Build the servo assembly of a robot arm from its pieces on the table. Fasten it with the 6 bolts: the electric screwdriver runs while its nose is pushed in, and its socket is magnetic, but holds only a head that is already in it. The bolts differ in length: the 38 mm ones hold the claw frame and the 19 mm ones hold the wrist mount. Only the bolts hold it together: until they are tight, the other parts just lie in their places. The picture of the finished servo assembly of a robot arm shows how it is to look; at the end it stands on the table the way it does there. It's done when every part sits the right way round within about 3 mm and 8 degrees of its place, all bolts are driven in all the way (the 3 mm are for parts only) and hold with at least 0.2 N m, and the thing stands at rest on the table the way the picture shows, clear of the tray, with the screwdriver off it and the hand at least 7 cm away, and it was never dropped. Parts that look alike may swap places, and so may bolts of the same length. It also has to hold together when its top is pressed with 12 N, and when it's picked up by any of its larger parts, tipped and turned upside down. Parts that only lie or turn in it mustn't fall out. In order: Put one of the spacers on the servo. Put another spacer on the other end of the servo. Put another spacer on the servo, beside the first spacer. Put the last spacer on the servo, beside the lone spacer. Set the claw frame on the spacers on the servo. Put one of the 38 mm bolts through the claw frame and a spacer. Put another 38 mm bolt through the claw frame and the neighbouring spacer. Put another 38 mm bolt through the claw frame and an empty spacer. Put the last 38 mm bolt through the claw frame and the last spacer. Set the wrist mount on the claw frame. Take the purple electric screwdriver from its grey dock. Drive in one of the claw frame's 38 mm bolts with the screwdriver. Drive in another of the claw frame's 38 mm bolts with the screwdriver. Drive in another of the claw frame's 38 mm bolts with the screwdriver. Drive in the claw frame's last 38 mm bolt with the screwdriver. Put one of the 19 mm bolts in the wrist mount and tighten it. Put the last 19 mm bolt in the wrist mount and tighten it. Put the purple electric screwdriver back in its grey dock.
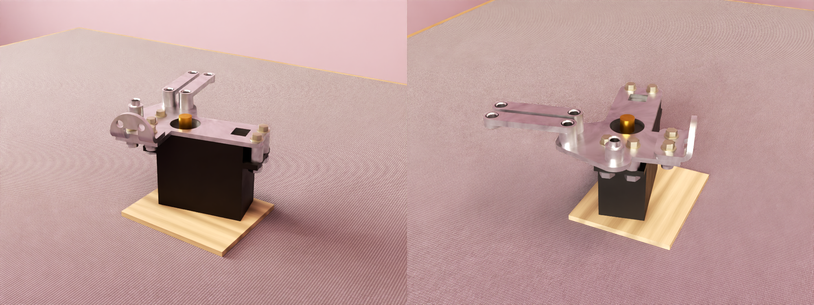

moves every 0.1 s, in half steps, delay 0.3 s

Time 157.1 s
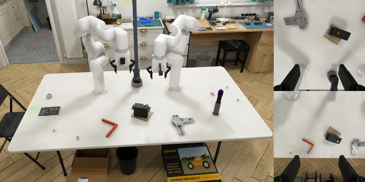C535 R473702599500600500600500506089e401651677 L533719603500600501400500495089e592652693

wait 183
R496498496498504504500
R490494490496508512500
R479496481495514522500
R469506471491518526500
R456522458489520528488
R442532446489520528500
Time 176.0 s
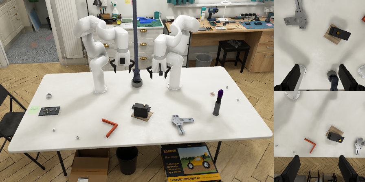C535 R470701597491600498600509500089e404651676 L533719603500600501400500495089e592652693

R432542440491520526479
R432544440489518520500
R434550444491516516485
R434550446490514512500
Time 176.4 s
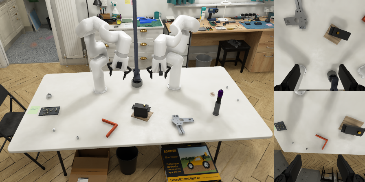C535 R457709585469595493594529482070e410651673 L533719603500600501400500495089e592652693

R432558444490514508489
R438558444490512504500
R434564442492512504490
R436560444492512500500
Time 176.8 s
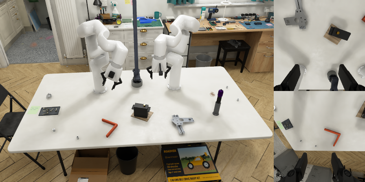C535 R445719574461592491589535472054e412651670 L533719603500600501400500495089e592652693

R434558444494512498493
R438556444494512496500
R440558444494512494500
R440558446494512492500
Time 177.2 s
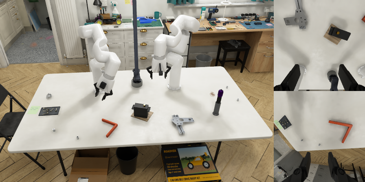C535 R431732562459591491586535462038e416651664 L533719603500600501400500495089e592652693

R438560448494512490500
R440560450496512488500
R438560450495512486503
R440560446495514484500
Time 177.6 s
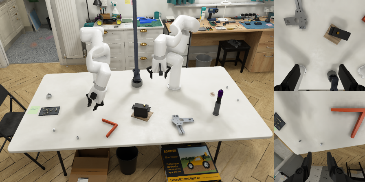C535 R418745551462592492583530453039e421654654 L533719603500600501400500495089e592652693

R440560446497516480500
R446562450499516476495
R448562458499516472500
R459562461501518470500e484540437
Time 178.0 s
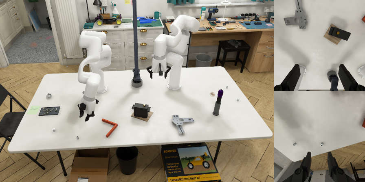C535 R405758539472596495580520443042e424659641 L533719603500600501400500495089e592652693

R469556467501518470505
R483550479503516474500
R490534486501512482500
R500516494
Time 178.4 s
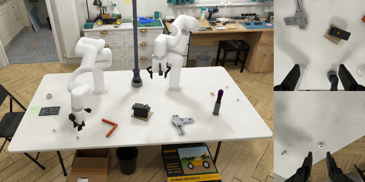C535 R396771531492600499574506433036e421668627 L533719603500600501400500495089e592652693

R502502498
hold
R500500500500500498500
hold
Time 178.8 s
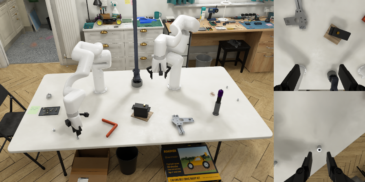C535 R394775530499600500571500429037e418671624 L533719603500600501400500495089e592652693

hold
hold
hold
hold
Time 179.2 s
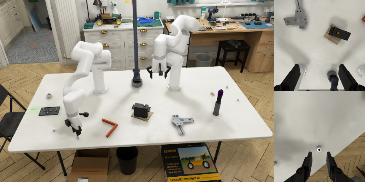C535 R394775530500600500571500429036e418671624 L533719603500600501400500495089e592652693

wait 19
R498504498
R494516494
R490528492
R490532492
R492530492
R494528494
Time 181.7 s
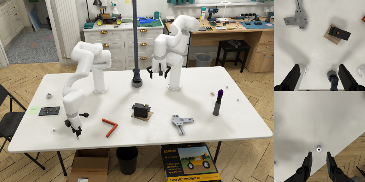C535 R394777529500600500571500430036e418673622 L533719603500600501400500495089e592652693

R496524498
R498512500
hold
hold
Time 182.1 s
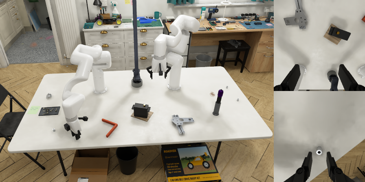C535 R392784528500600500571500429037e417676619 L533719603500600501400500495089e592652693

hold
R500500500500500502470
hold
R500502500500500500500
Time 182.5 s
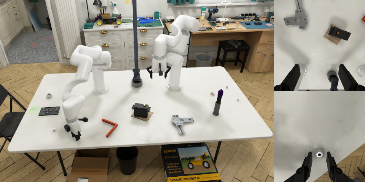C535 R392785528500600500571500429037e417676619 L533719603500600501400500495089e592652693

hold
hold
hold
hold
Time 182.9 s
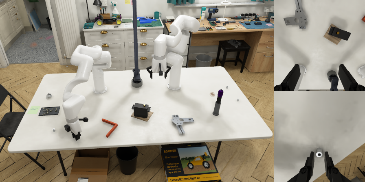C535 R392785528500600500571500429017e417676618 L533719603500600501400500495089e592652693

hold
hold
hold
hold
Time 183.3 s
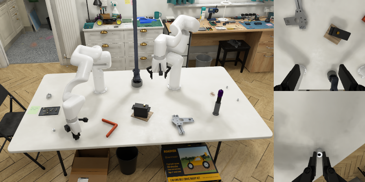C535 R392785528500600500571500429014e417676618 L533719603500600501400500495089e592652693

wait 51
R500496500 L502498500500498500500
R500480500 L508486498500490500500
R504460502500504500500 L518472495500480500500
R520446513500516500500 L534468493500472500500
R545446528500528500500e527462541 L546474492500466500496
R567450540500532500500 L564478488500462500500
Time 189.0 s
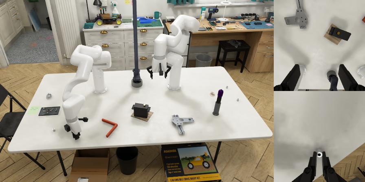C535 R392781528500600500570500429014e417674620 L535716603500600501401500487089e592653694

R574460545502530500500 L573482483500462500488
R578468553502526500500 L583488481502462500500
R586468555502524500500 L591490481500462500491
R588472555500522500500 L600494484500464498500
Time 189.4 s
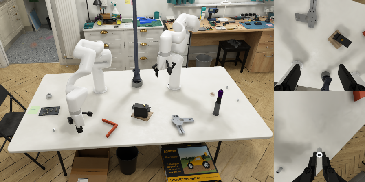C535 R404770535500600499553500415014e422665631 L548711600499600500408499461079e593653698

R584478555502522500500 L604496486500466500492
R588478557502520500500 L604498488500468500500
R594478557502520500500 L606500486500468500493
R588480555500520500500 L596504487500472498500
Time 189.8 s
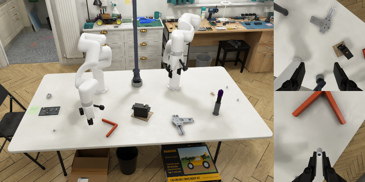C535 R420765546500600499540500408014e424658644 L566709597499600500420500440068e593654701

R588478557500520500500 L604508486500470498494
R590480557500520500500 L602512492500470500500
R588486555502520500500 L604516496500470500494
R588490553502520500500 L602518500500470498500
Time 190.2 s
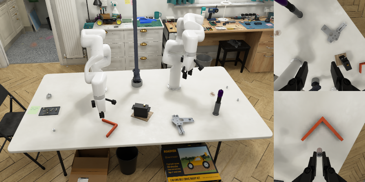C535 R439760558499600500525500403014e422654654 L588710594499600500436500423055e592654701

R586492551500522500500 L596516503500472498494
R586494555500524500500 L596520507500472500500
R586496559500524500500 L603524512500472500497
R586502561502528500500 L601526516500472498500
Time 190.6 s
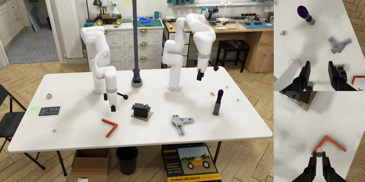C535 R458757569499600500510500400014e421652660 L610713594499600500454500411043e591653699

R582508553500532500500 L597526521498472498500
R568516542500530500500 L597530525498472500500
R543522528500526498500 L593532529500472500500
R518516513500516498500 L589536531500472498500
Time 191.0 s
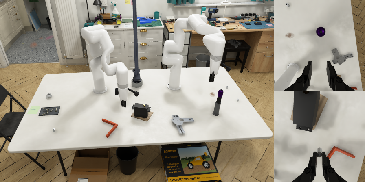C535 R478757583498600500486500401014e422652662 L635719597499600500477500403037e590652695

R506506506 L591536533500470498500
L589542537500470500500
L587546539498470500500
L590550543498468498500
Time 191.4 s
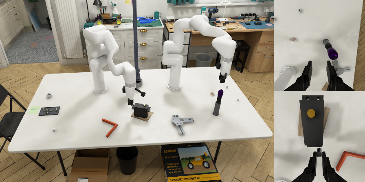C535 R484761587499600500475500403014e425652662 L652725603499600500495500400037e589651688

L585552539500470498500
R500500500 L579556537500468500500
L575560537500466500500
L573566537500466498500
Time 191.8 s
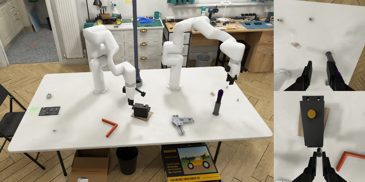C535 R484760587499600500475500403014e424652662 L671735612499600500518500402037e588652674

L563574534500466498500e525534419
L559580534498464498500
L551584528498464498500
L541586521498466498500
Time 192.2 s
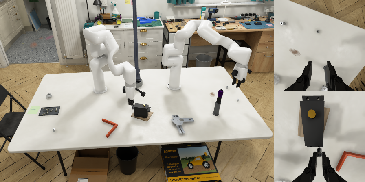C535 R484760587499600500475500403014e424652662 L687748620499600500541501409037e592658654

L530592509500468500500
L518580507500476500500e529538461
L506560502498488498500
L500532500498496498500
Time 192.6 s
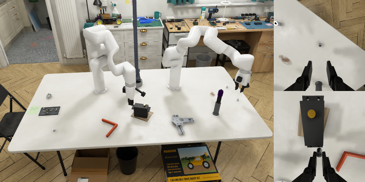C535 R484760587499600500475500403014e424652662 L698766626499600500564500423037e601667643

hold
L500500496
hold
hold
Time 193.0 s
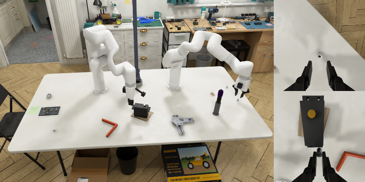C535 R484760587499600500475500403014e424652662 L699777627499600500570500429037e604670639

hold
hold
hold
hold
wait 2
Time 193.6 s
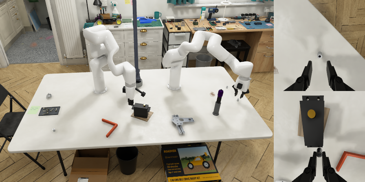C535 R484760587499600500475500403014e424652662 L699777626500600499570500429037e604670639

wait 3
R500500498
R500502496
R500506494500500498500
R500508494
R500508498
R500508502
R500508502
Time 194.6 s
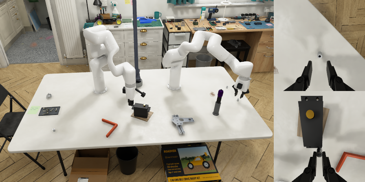C535 R484761585500600500475500403014e425653661 L699777626500600499570500429037e604670640

R500510500
R500510500
R500510500
R500508500
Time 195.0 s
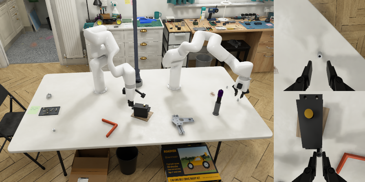C535 R484763586500600500475500403014e426653661 L699777626500600499570500429037e604670639

R500506500
R500504500
hold
R500502500
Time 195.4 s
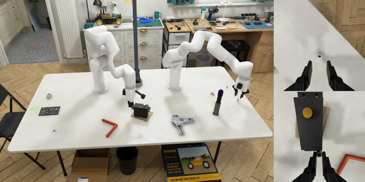C535 R484765586500600500475500403014e427653660 L699777626500600499570500429037e604670639

R500500500
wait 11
R500500500500500500514
R502500500500500500505
hold
hold
hold
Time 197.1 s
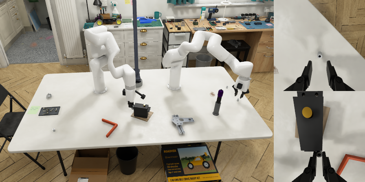C535 R484765586500600500475500403015e427653660 L699777626500600499570500429037e604670640

hold
hold
R494490500
R488474502
R484456503
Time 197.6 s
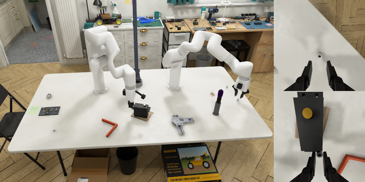C535 R484765586500600500475500403019e427653660 L699777626500600499570500429037e604670640

R484450507500500500500
R488458504
R494480502
hold
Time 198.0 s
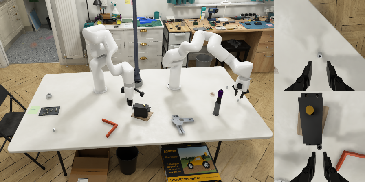C535 R481757586500600499475499403019e421652664 L699777626500600499570500429037e604670640

hold
hold
hold
hold
hold
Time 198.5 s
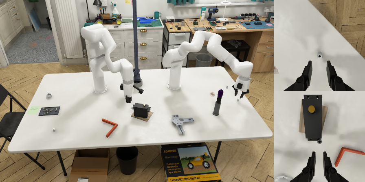C535 R480755587500600500475500403019e420651665 L699777626500600499570500429037e604670639

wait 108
L500508500
L498524498
L498538496
L498540496
L502530498
L502518500
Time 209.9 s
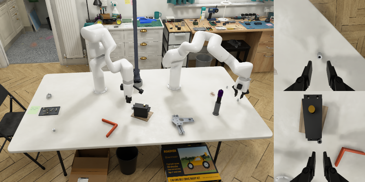C535 R480755587500600500475500403019e420651665 L699780626500600499570500429037e605672638

L500508502
hold
hold
hold
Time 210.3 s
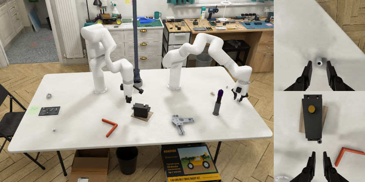C535 R480755587500600500475500403019e420651665 L699786626499600499570500429037e607674637

L500500500500500500470
hold
hold
hold
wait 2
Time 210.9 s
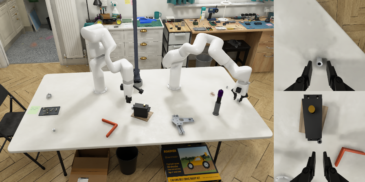C535 R480755587500600500475500403019e420651665 L699786626500600499570500429029e606674637

hold
hold
hold
hold
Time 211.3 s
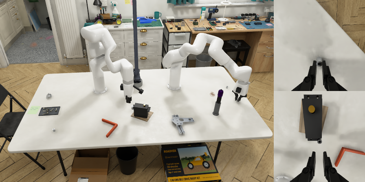C535 R480755587500600500475500403019e420651665 L699786626500600499570500429014e606674637

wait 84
R496496498500498500500 L500492500
R482486493500494500500 L500474500
R457480486500490500505 L496452500500494502500
R429484477500488500500 L486438499498486508500
